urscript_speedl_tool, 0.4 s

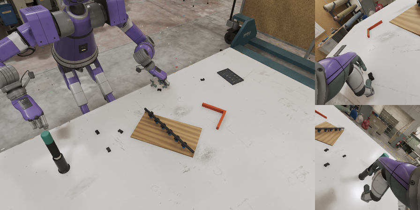R -457 664 575, -1 100 0, 73 1 -68, 19, tips 16 23 106, 17 70 107, 6 43 74, -10 40 66. L 17 821 1004, 0 100 0, -98 0 18, 18, tips 17 -24 106, 17 -70 108, 6 -43 74, -10 -40 66. Base. Camera 1596, 0 69 72, 100 -1 0

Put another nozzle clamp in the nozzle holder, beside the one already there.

speedl(in_tool([0.000, 0.000, 0.000, 0.00, 0.00, 0.00]), a=5) # right
rq_move(205) # right
set_thumb([0.000, 0.000, 0.000]) # right
set_index([0.000, 0.000, 0.000]) # right
set_middle([0.000, 0.000, 0.000]) # right
set_ring([0.000, 0.000, 0.000]) # right
speedl(in_tool([0.005, 0.001, 0.035, 0.00, 0.00, 0.00]), a=5) # left
rq_move(206) # left
set_thumb([0.000, 0.000, 0.000]) # left
set_index([0.000, 0.000, 0.000]) # left
set_middle([0.000, 0.000, 0.000]) # left
set_ring([0.000, 0.000, 0.000]) # left
set_base([0.000, 0.000, 0.000])
